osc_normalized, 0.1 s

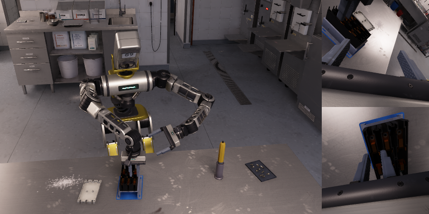R 571 -73 871, 0 0 -100, -26 -97 0, 23. L 463 56 943, 1 -94 -33, -89 -16 42, 100. Base. Camera 1674 -261 1864, -84 24 -49, 28 96 0

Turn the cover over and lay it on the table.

[-0.013, -0.089, 0.075, -0.001, -0.001, -0.007, 0.59, -0.043, -0.057, 0.037, -0.048, -0.206, -0.060, -0.84, 0.000, 0.000, 0.000]
